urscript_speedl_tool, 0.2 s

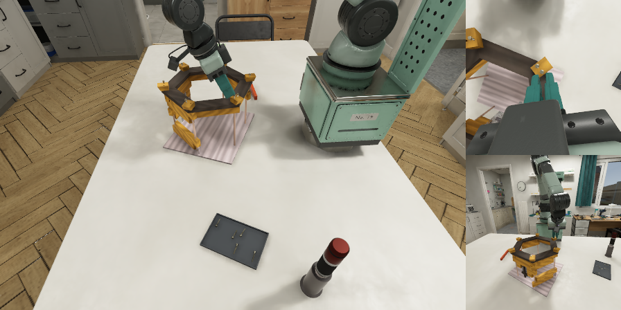R -16 351 588, 40 91 9, 23 0 -97, 10. Camera 584, -1 72 70, 100 1 0

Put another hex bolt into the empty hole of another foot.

speedl(in_tool([0.004, 0.036, -0.080, -0.02, -0.08, 0.41]), a=5)
rq_move(228)
